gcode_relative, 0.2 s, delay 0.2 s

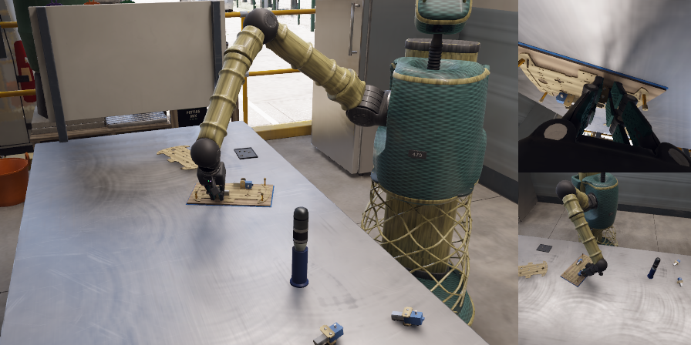R 602 -570 47, -55 -18 -81, 34 -94 -2, 17. Base. Camera 1883 200 750, -83 -40 -39, -43 90 -1

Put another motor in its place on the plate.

G91 G1 X0.7 Y0.2 Z-0.3 A0.0 B0.0 C0.0 S0.0
